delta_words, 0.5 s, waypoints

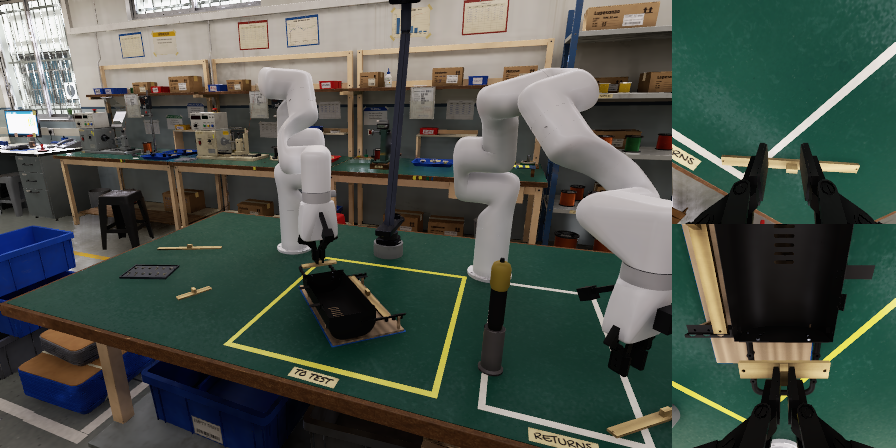R -56 417 1048, 0 100 0, -95 0 -32, 7. L 506 452 616, 0 100 1, 93 0 38, 34. Camera 530, -1 30 95, 100 2 0

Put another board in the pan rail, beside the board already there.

R down 1 tipaway 0 close 6 L right 39 down 10 near 65 tipnear 1 cw 5
